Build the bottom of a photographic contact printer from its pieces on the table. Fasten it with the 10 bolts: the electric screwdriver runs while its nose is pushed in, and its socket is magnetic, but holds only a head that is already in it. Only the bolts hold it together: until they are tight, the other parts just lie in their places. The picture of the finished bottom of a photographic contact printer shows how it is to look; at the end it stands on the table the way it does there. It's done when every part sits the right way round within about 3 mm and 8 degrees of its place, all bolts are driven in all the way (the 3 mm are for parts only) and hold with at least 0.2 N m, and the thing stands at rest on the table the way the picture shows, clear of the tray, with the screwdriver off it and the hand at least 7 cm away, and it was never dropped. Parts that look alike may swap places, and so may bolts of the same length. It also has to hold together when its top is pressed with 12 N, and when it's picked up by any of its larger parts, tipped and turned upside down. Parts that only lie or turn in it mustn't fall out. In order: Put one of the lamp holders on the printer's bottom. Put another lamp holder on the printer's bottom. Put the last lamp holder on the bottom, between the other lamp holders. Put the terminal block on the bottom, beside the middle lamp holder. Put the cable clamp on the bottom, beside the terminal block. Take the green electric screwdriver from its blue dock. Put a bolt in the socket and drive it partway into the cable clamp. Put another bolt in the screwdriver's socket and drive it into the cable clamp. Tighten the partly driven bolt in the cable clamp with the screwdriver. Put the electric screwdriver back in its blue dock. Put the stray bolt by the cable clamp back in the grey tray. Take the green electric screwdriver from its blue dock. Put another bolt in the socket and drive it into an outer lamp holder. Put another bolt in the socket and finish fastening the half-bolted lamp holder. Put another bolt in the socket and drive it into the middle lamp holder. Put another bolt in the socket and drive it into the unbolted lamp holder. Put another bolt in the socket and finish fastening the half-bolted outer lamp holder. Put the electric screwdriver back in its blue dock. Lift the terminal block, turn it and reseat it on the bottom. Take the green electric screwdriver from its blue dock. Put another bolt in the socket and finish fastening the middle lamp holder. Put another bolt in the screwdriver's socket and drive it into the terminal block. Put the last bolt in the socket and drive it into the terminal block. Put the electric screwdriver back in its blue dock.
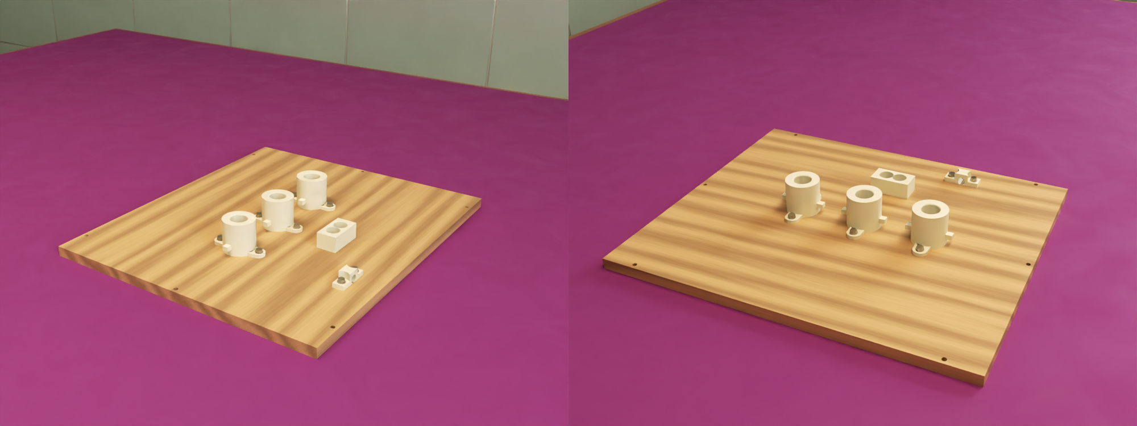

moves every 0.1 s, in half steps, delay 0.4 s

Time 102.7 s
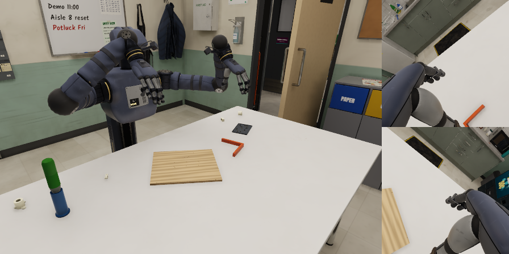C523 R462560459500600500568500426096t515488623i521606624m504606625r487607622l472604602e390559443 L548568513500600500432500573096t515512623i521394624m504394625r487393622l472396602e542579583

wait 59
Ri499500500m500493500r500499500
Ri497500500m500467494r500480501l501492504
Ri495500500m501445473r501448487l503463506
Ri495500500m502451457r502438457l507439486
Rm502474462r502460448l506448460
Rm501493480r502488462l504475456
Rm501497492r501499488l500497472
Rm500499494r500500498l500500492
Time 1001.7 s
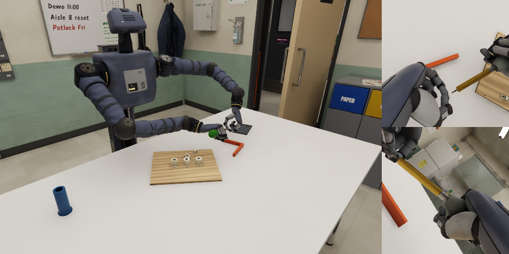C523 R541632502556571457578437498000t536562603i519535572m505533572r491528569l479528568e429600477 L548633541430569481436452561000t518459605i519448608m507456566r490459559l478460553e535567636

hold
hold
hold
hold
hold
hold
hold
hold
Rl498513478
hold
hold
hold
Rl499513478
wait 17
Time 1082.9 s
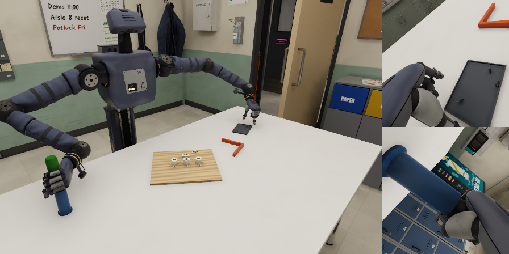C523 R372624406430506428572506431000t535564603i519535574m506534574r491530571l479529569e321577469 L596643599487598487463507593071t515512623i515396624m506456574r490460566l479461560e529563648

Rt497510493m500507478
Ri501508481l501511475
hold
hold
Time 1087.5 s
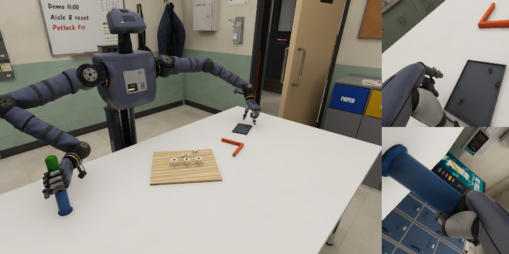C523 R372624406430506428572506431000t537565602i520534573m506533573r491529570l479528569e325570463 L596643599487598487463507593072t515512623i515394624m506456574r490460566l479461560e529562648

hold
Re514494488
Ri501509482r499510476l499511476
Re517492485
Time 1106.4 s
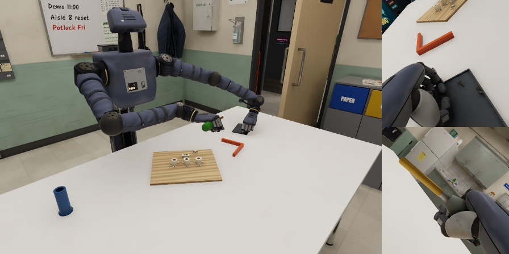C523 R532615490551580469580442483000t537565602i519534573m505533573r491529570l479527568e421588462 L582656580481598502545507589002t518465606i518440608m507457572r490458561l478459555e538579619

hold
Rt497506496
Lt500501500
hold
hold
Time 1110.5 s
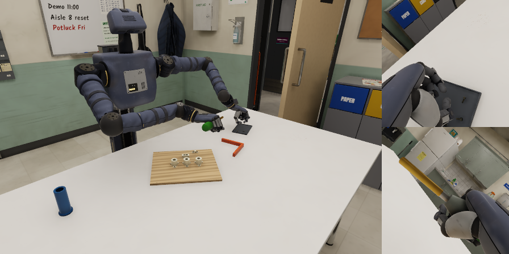C523 R532615490551580469580442483000t537565602i519534573m505533573r491529570l479528568e421589462 L581643585513598487407507464003t518466607i518440608m506457574r490460566l479460560e527561650

Rt497506497
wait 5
L501506497500498500500
Rm500509482 L503518489500494500500
L504534482500490500500
L505548479500488500500
L504548482502490499500
Rl499511479 L503538489502492499500
L503524496500496500500
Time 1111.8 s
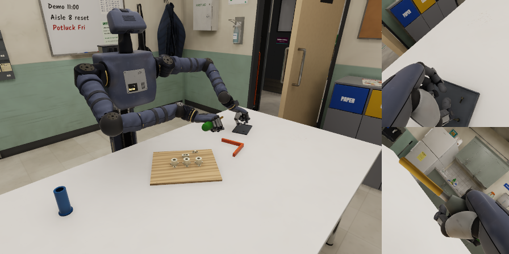C523 R532615490551580469580442483000t537565602i519534573m506533573r491529570l479528568e421589462 L582646583513598487408507461003t518466607i518440608m506457574r490460566l479460560e528562649

L502514499
Rt497506496 L499506498
Rr499511478
Rm499509482
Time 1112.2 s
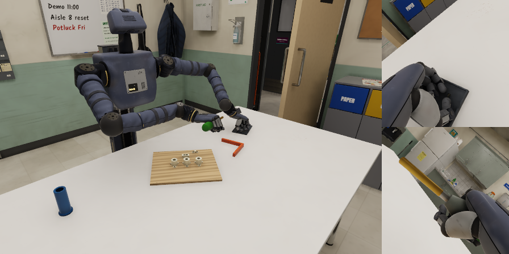C523 R532615490551580469580442483000t537565602i519534573m506533573r491529570l479527568e421589462 L583655580514598489411507455003t518466607i518440608m506457574r490460566l479460560e531570642

Lt500499499i500502499m500500499r500500499l500500499
Lt500498499i500503499m500500497r500500497l500500497
hold
Lm500500497r500500497l500500498
Li500501500m500500497r500499498l500500498
Lt501499500i500501500m500500497r500499498l500500498
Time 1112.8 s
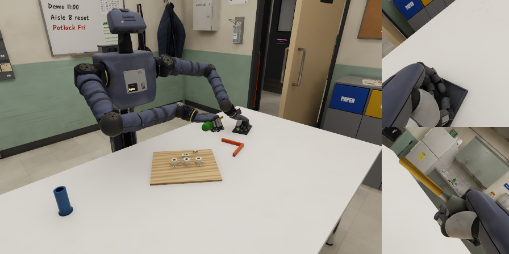C523 R532615490551580469580442483000t537565601i519534573m505533573r491529570l479527568e421589462 L583655580513598488411507455002t517465606i518440607m506457574r490460565l479460559e531571642

Li500501500m500500497l500499498
Li500501500r499499498
R500500500500500500500 L500500500i500501500
Lt500499501i500501500
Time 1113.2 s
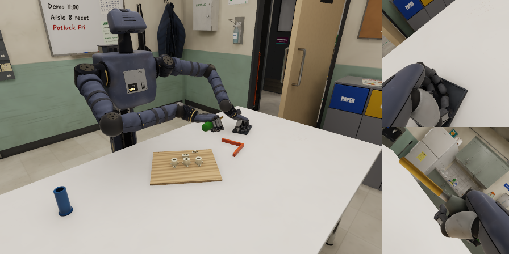C523 R532615490551580469580442483000t537565601i519534573m505533573r491529570l479527568e421589462 L583656580513598488411507455000t517463605i519443607m507456570r490460562l479460556e531571641

Rt497505497 Li500501500
Lt500499500
Rl500512479 Li500502500
Lt500499500
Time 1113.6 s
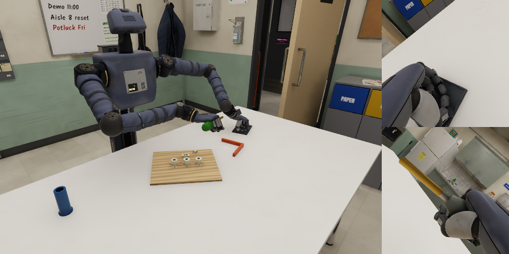C523 R532615490552580469580442483000t537565601i519534573m505533573r491529570l479527568e421589462 L583656580513598488411507455000t518462605i519444607m507456567r490459560l478459554e531571641

hold
Lt500498500
L498502501i500501499
Lm500500501r500500501l501500501
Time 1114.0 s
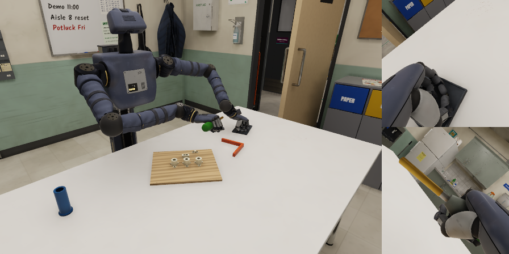C523 R532615490552580469580442483000t537565601i519534573m505533573r491529570l479528568e421589462 L583656580514598488411507455000t517461605i519445607m507457567r490459559l478459554e531571641

Rl499511480 L499504503t500501501i500499500m500500504r501501503l500500502
Li500499501m500500507r500501506l500502505
Lt500500501i500502500m500500504r500501504l500501503
Rr498510477 Lm500500499r500500499l501500500
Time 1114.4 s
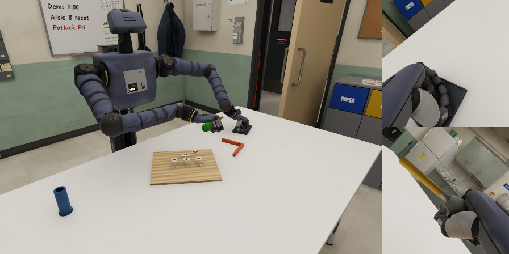C523 R532615489552580469580442483000t537565601i519534573m505533573r491529570l480528568e421589462 L583656580514598488411507455000t518460605i519446607m507457567r490459559l478459554e531571641

Ll501500497
Lt500499500m500500497r500500497l500500498
Rm500509482 Lm500500497r500499498l500500498
Rl499511480 Lr500499498l500499498
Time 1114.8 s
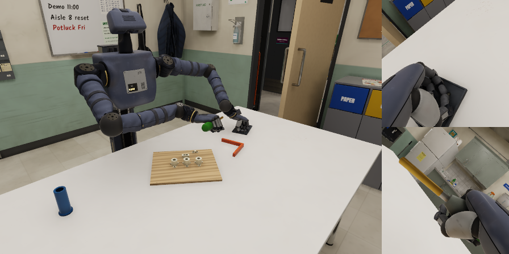C523 R532615489552580469580442483000t537565601i519534573m505533573r491529570l479528568e421589462 L583656580514598488411507455000t518460605i519445607m507457573r490460565l478461558e531571641

Lm500499498r500499498
Rt498506497
hold
Rr499511477
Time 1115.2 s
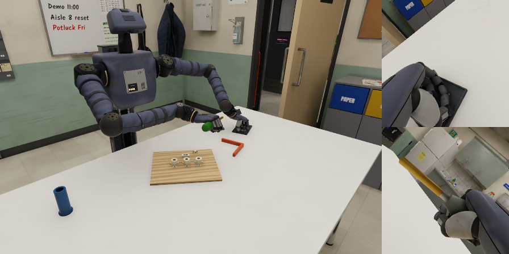C523 R532615489552580469580442483000t537565601i519534573m506533573r491529570l479528568e421589462 L583656580514598488411507455000t518460605i519446607m507457568r490459561l479460555e531571641

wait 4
Rm499509482 L500502500
Rt497506497 L500498500
L500490500
L495480496497502499500
L487470484494510501500t500498499
Rt497506496r499511478 L476464472489520506500
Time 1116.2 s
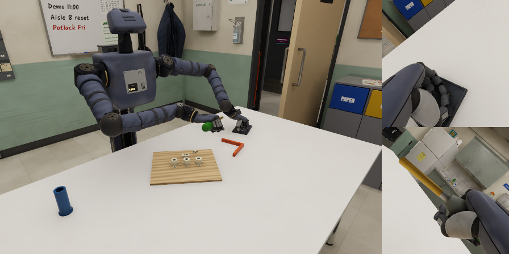C523 R532615490552580469580442483000t537565602i519534573m505533573r491529570l479528568e421589462 L583656580514598488411507455000t518460605i519446607m507456567r490459560l479460554e531571641

L464462458485532510500
L453464443481542512500
L444468435477548512500
L440468432475550513500
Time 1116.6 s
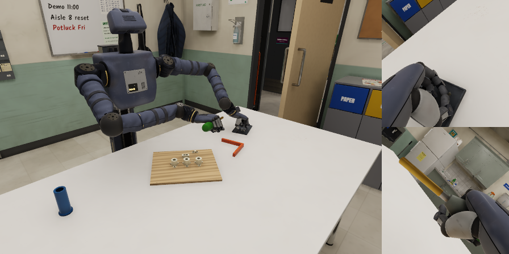C523 R533615490552580469580442483000t537565602i519534573m505533573r491529570l479528568e421589462 L581652578512598485409505459000t518460605i519447607m507456567r490459559l479460554e531569643

L441466429476552515500
L443466426476554515500
L443468426474554516500
L442470427474552516500
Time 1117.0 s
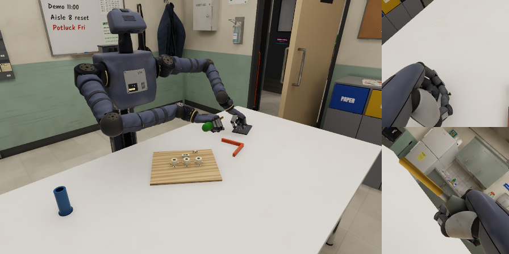C523 R533615490552580469580442483000t537565602i519534573m505533573r491529570l479528568e421589462 L570644565497595470401493490000t518460605i519447607m507456567r490459559l479460554e528564648

L447470433477546512500
L455474440480540510500
Rm500509482 L467482454487530509500t500498499
L480488470489518506500
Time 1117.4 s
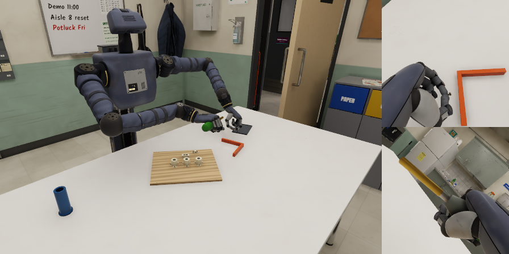C523 R533615490552580469580442483000t537565602i519534573m505533573r491529570l479528568e421589462 L557637549472587460406484530000t518460605i519447607m507456567r490459559l479460554e528562649

L488494486495508503500
Rl499511479
hold
hold
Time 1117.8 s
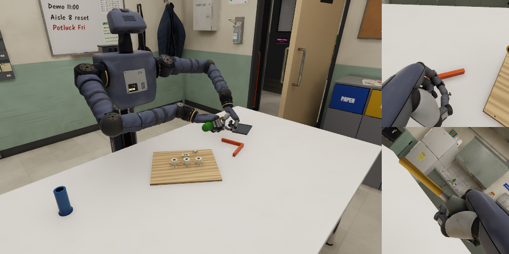C523 R533615489552580469580442483000t537565602i519534573m506533573r491529570l479528568e421589462 L548632537456580459418483555000t518460605i519447607m507456567r490459559l479460554e530564645

L500500500
hold
Rm499509482
hold
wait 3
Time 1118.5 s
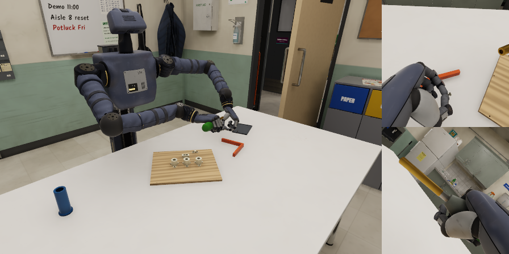C523 R533615490552580469580442483000t537565602i519534573m505533573r491529570l479527568e421589462 L547632536454579459420483557000t518460605i519447607m507456567r490459559l479460554e530565645

hold
Li500501500
hold
Lt500497499
hold
hold
Li501502499
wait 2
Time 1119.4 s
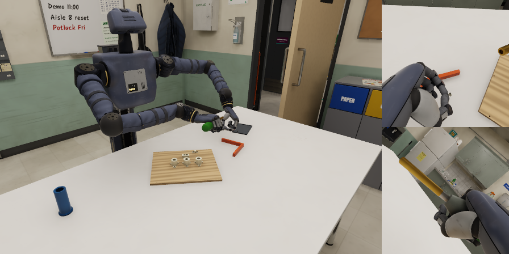C523 R533615490552580469580442483000t537565602i519534573m505533573r491529570l479527568e421589462 L547632536454579459420483557000t518459605i519446608m507456567r490459559l479460554e530565645

Rl500512479 L500498500501502502500t501498498
R501500506496500500500 L500500500508506512500
R502504512488500499500 L501500497516512521500
R508514523480502497500 L500498496519514528500
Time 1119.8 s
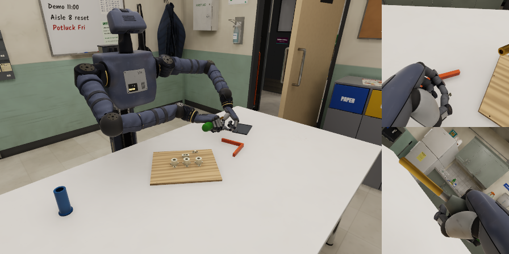C523 R533615490552580469580442483000t537565602i519534573m505533573r491529570l479527568e421589462 L547632536454579459420483557000t517459605i519446608m507456567r490459559l479460554e530565645

R511520530473502496500 L500498496517514527500e519512463
R514522540470502495500m500509482 L499498498511510517500
R513520543470502495500l499511480
R510516540475502495500e531508538 Lt501498499
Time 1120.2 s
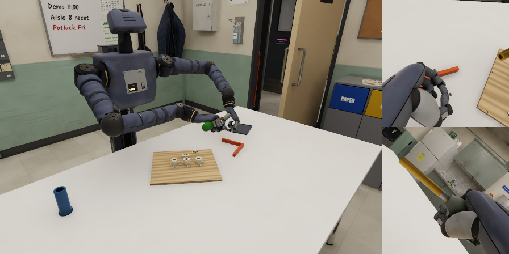C523 R533615491552578466579441486000t537565602i519534573m505533573r491529570l479528568e422590463 L546632536446577466424473559000t518459605i520446608m507456567r490459559l479460554e532567642

R507510530480502497500
R505506518
R500504509496500502500
R500500504
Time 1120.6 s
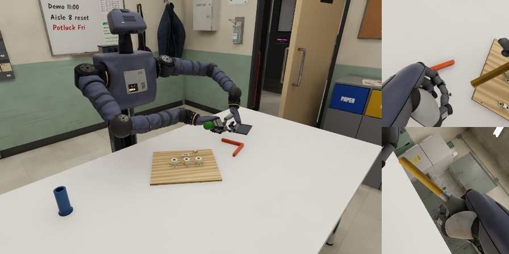C523 R536620497554567450577436497000t537565602i519534573m506533573r491529570l479528568e428594470 L546632536434571476433459561000t518459605i520446608m507456567r490459559l479460554e534568637

R499498503500500500500m499509482
hold
Rl499511480
Li500503499
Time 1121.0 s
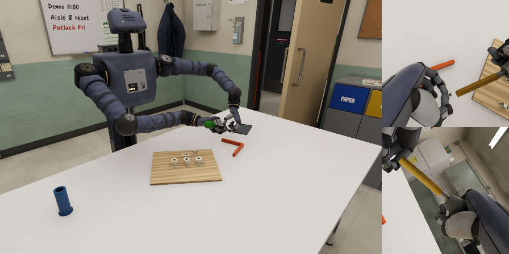C523 R537622502555561443576435503000t537565602i519534573m506533573r491529570l479528568e432595475 L546632536434572476433459561000t518459605i520446608m507456567r490459559l479460554e534568637

hold
hold
Rr498510477
hold
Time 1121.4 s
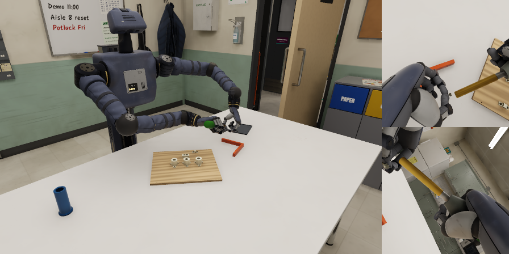C523 R537622502555561443575434503000t537565602i519534573m505533573r491529570l479528568e432595475 L546632536435572476432459561000t518459605i520446608m507456567r490459559l479460554e534568637

Rt497506497
hold
hold
hold
Rr499511478
Rm500509482 Lt500498500i500503498
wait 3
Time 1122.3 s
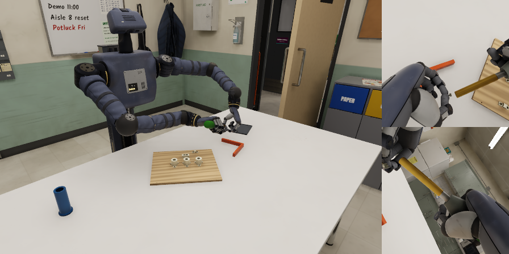C523 R537622502555561443575434503000t537565602i519534573m505533573r491529569l479528568e432595475 L546632536435572476432459561000t518459605i519446608m507456567r490459559l479460554e534568637

hold
hold
hold
hold
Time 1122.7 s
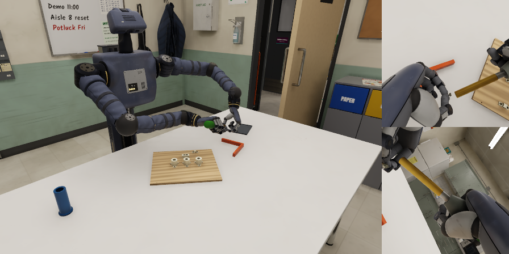C523 R537622502555561443575434503000t537565602i519534573m506533573r491529570l479528568e432595475 L546632536435572476432459561000t518459606i519447608m507456567r490459559l479460554e534568637

Lt501497498
hold
hold
Rt497506496m499509482
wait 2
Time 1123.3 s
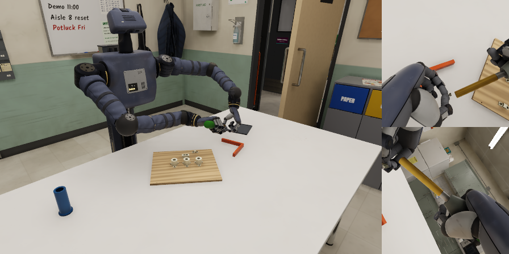C523 R537622502555561443575434503000t537565602i519534573m506533573r491529570l479528568e432595475 L546632536435572476432459561000t518459606i519447608m507456567r490459559l479460554e534568637

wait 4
Lt500497499
R497502499t498506497
R498508496501498497500
R499516494501498493500
R500522491500498491500
R501520493500498491500m500509482r499511478
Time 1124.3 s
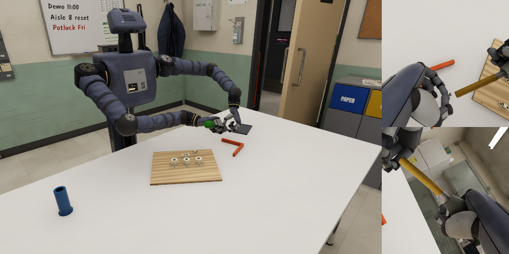C523 R537622502555561443575434503000t537565601i519534573m505533573r491529570l479528568e432595475 L546632536435572476432459561000t518459606i519446608m507456567r490459559l479460554e534568637

R501514497
R502508504501500497500t497506496
R503502505
R501500506 Lt500497498
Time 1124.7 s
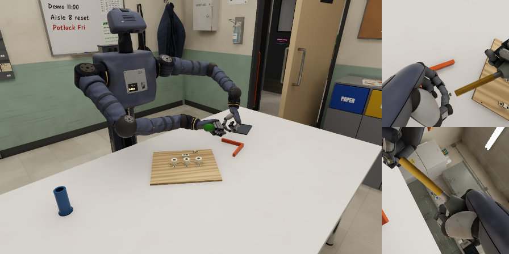C523 R538625501559558444572431504000t537565602i519534573m505533573r491529569l479528568e430598475 L546632536435572476432459561000t518459606i519446608m507456567r490459559l479460554e534568637

hold
hold
hold
hold
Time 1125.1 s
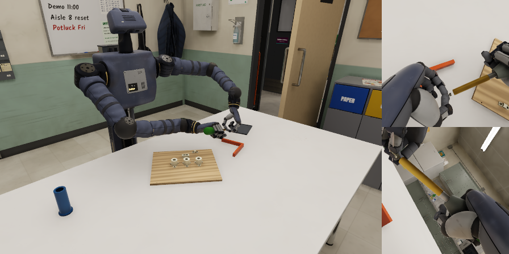C523 R538628500561556444570428504000t537565602i519534573m506533573r491529569l479528568e430599477 L546632536435572476432459561000t518459606i519446608m507456567r490459559l479460554e534568637

hold
Rt497506497m499509482
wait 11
Rm500509482
R498500501
hold
hold
Li500502499
hold
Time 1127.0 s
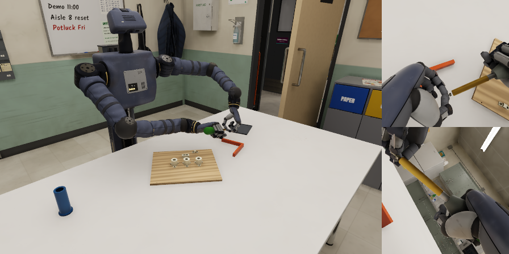C523 R538628501561556444570429504000t537565602i519534573m505533573r491529569l479528568e430600477 L546632536435572476432459561000t518459606i519446608m507456567r490459559l479460554e534568637

Rr499511479l499511479
hold
hold
hold
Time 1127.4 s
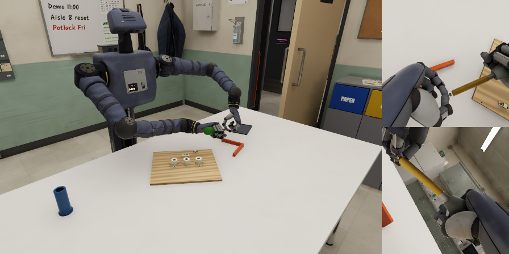C523 R538628501561556444570428504000t537565602i519534573m506533573r491529569l479528568e430600477 L546632536435572476432459561000t518459606i519446608m507456567r490459559l479460554e534568637

hold
hold
Rr498511479
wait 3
Rm499509482
hold
hold
R499498503r499511479
R501500506
R501500506
R503500505
Rt498506496
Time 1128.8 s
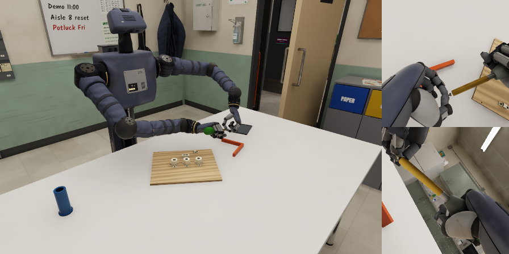C523 R538628501561556444570428504000t537565602i519534573m505533573r491529570l479527568e430600477 L546632536435572476432459561000t518459606i519446608m507456567r490459559l479460554e534568637

hold
L500500500
L499502503
Rt497505497 L502504508
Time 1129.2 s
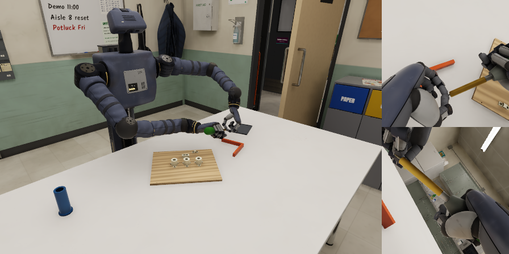C523 R539628502561556444570428504000t537565602i519534573m505533573r491529570l479527568e431600478 L546632536435572476432459561000t518459606i519446609m507456567r490459559l479460554e534568637

L506504512
L508504516i501503498
L507506514t500499500i501503498
L506504512
